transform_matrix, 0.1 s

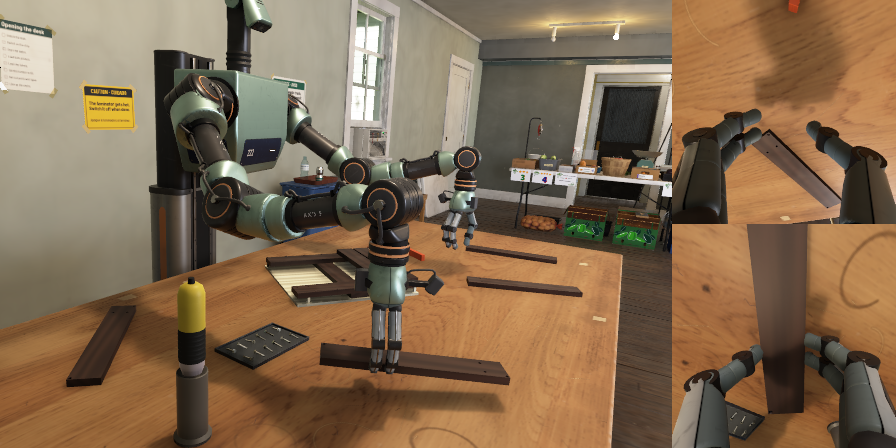R 568 -514 825, 0 -2 -100, 30 -95 1, 41, tips 0 -31 145, 12 28 147, -12 28 146. L 658 180 852, 1 -4 -100, 58 81 -2, 49, tips 0 34 145, 12 -33 146, -12 -33 146. Base. Camera 673 -1176 1168, -26 94 -21, 96 28 5
right matrix: 0.954 0.299 -0.001 0.568 0.299 -0.954 -0.016 -0.514 -0.006 0.015 -1.000 0.825; gripper: 0.041; thumb: 0.000 -0.031 0.145; index: 0.012 0.028 0.147; middle: -0.012 0.028 0.146
left matrix: -0.811 0.585 0.012 0.658 0.584 0.811 -0.036 0.180 -0.031 -0.022 -0.999 0.852; gripper: 0.049; thumb: 0.000 0.034 0.145; index: 0.012 -0.033 0.146; middle: -0.012 -0.033 0.146
base: 0.000 0.000 0.000

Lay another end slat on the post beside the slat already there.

right matrix: 0.954 0.299 0.001 0.568 0.299 -0.954 -0.016 -0.514 -0.003 0.015 -1.000 0.826; gripper: 0.027; thumb: 0.000 -0.008 0.138; index: 0.012 0.009 0.141; middle: -0.012 0.011 0.142
left matrix: -0.812 0.583 0.011 0.657 0.583 0.812 -0.037 0.180 -0.031 -0.024 -0.999 0.853; index: 0.012 -0.032 0.146
